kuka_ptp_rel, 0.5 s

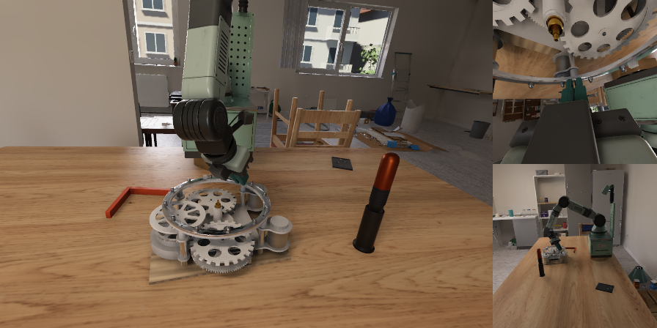R joints -1 55 -6 99 30 66 13, 386 36 881, -50 42 -76, -64 -77 0, 6. Camera 930 -52 1158, -90 16 -40, 15 99 6

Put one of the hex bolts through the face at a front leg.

PTP_REL {A1 -0.08, A2 0.29, A3 0.12, A4 0.06, A5 0.14, A6 -0.37, A7 -0.05}
GRIP(21.1)
